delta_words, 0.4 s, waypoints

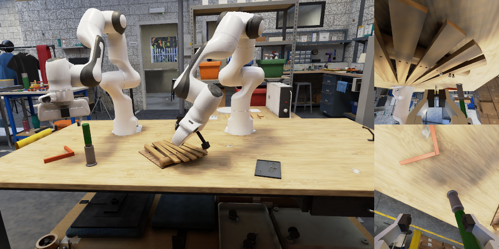R -537 257 1000, 0 100 -1, 88 0 47, 80. L -38 344 957, -50 83 25, -43 2 -90, 6. Camera 436, -1 26 96, 100 4 0

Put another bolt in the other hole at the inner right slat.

R right 0 tipaway 0 L left 3 down 1 away 1 tipleft 1 close 6
